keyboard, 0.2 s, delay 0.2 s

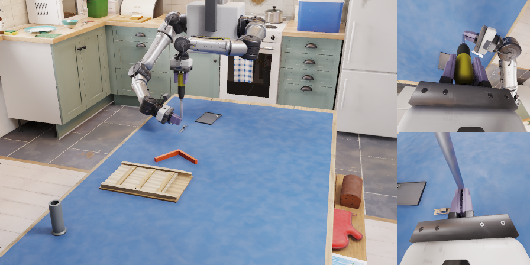R -98 809 1949, 89 35 -28, -30 0 -96, 2. L -81 602 1943, -2 100 -4, -96 -1 27, 32. Base. Camera 877, 0 41 91, 100 0 0

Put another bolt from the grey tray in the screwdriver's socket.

R> z15 L> x32
